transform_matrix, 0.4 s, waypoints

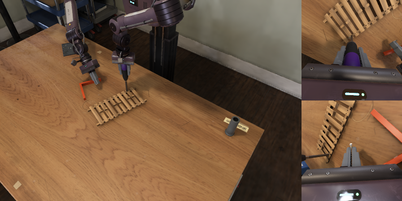R 430 -89 60, 19 66 -72, 34 -74 -59, 2. L 350 67 164, 0 0 -100, 51 -86 0, 31. Base. Camera 994 727 964, -53 -40 -75, -61 79 1
right matrix: 0.922 0.338 0.192 0.430 0.132 -0.737 0.662 -0.089 0.365 -0.585 -0.724 0.060; gripper: 0.002
left matrix: 0.863 0.505 0.002 0.350 0.505 -0.863 0.000 0.067 0.001 0.001 -1.000 0.164; gripper: 0.031
base: 0.000 0.000 0.000

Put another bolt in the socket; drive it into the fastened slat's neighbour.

right matrix: 0.595 0.777 0.205 0.424 0.432 -0.524 0.734 -0.022 0.678 -0.348 -0.648 0.057; gripper: 0.000
left matrix: 0.863 0.505 0.002 0.350 0.505 -0.863 0.001 0.068 0.002 0.000 -1.000 0.161; gripper: 0.000
